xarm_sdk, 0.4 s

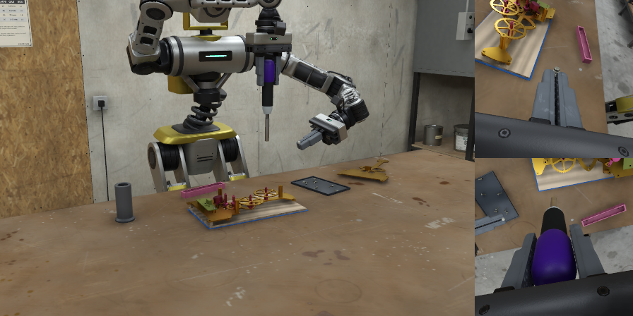R 478 -28 320, -2 0 -100, 0 -100 0, 35. L 450 106 129, -2 -92 -40, -99 -4 15, 2. Base. Camera 1568 -702 450, -85 46 -25, 47 88 -1
right.set_servo_cartesian([477.9, -28.2, 320.2, 179.9, 0.9, 0.2])
right.set_gripper_position(267)
left.set_servo_cartesian([449.8, 106.5, 129.4, 159.4, -64.9, -68.7])
left.set_gripper_position(15)
base.move(0.0, 0.0, 0.0)

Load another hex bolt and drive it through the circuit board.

right.set_servo_cartesian([456.2, 31.1, 296.1, 180.1, 1.0, 0.2])
right.set_gripper_position(190)
left.set_servo_cartesian([456.7, 59.6, 95.9, 178.0, -77.5, -97.1])
left.set_gripper_position(23)
base.move(0.0, -0.1, 0.0)
